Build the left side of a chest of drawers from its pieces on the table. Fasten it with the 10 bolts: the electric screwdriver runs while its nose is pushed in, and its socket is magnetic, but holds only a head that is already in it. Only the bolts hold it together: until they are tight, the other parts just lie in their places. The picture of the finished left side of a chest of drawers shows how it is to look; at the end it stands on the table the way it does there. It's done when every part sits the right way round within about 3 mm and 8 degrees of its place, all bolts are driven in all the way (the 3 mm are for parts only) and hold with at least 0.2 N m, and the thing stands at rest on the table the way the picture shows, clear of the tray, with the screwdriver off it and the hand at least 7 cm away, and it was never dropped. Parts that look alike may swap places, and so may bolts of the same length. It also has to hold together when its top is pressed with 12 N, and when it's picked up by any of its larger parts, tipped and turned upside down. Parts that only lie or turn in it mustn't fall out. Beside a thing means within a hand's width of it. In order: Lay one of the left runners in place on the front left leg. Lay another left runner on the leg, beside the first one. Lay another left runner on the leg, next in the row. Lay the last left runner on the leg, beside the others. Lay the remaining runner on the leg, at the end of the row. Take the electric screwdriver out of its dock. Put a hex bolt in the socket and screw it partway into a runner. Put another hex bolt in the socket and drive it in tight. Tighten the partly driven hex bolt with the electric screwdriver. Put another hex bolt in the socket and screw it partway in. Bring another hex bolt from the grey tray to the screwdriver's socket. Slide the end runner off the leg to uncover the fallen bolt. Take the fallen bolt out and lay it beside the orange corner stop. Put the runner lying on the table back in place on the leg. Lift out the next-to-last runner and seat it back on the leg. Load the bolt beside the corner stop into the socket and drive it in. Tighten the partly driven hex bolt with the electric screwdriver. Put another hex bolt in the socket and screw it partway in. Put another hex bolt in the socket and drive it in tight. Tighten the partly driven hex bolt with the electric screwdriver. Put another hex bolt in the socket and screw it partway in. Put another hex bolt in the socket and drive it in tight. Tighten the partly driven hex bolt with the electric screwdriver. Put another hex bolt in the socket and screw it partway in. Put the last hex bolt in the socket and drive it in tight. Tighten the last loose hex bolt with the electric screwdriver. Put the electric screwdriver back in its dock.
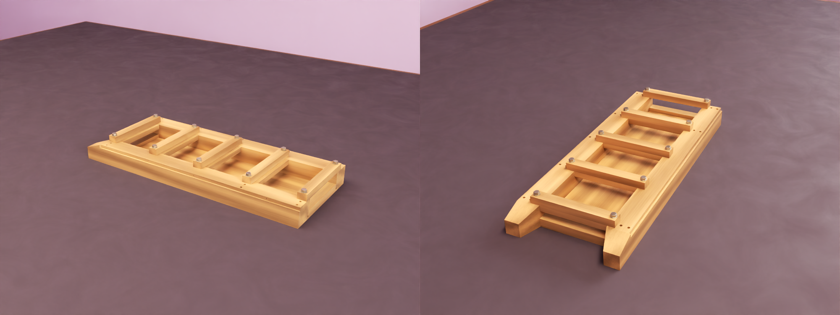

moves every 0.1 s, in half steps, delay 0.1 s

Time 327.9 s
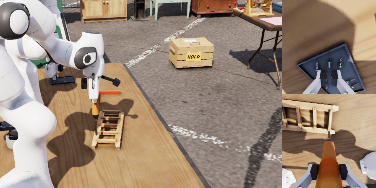C525 R453674602501600500507500400035e394567515 L371727778500600500516500599008e368577732

R498504498 L500510500500498500500
R498504498 L500512500
R500502500 L500510500
R500502500 L500508500
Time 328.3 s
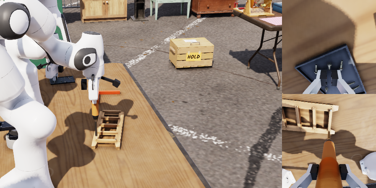C525 R453675602501600500507500400035e394567515 L371729778500600500515500599008e368578735

R500502500 L500506500
R500504500 L500506500
R500504500
L500502500
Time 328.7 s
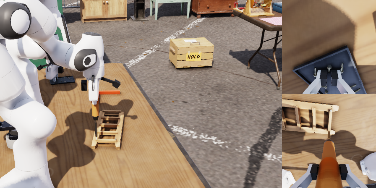C525 R453676602501600500507500400035e394567516 L371730778500600499515501599008e368579736

R500500500
L500502500
hold
L500502500
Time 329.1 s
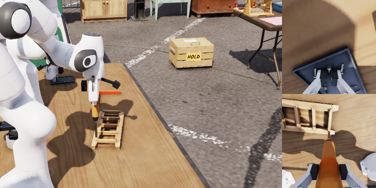C525 R453676602501600500507500400035e394567516 L371730778500600500515500599007e368579737

hold
L500502500
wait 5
Re487502506 Le476500508
hold
hold
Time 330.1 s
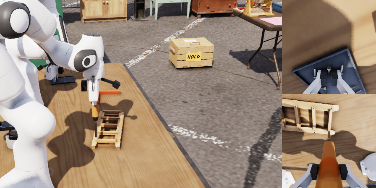C525 R453676602501600500507500400035e393567517 L371730778500600500515500599008e365579737

hold
R500498500 L500502500
hold
hold
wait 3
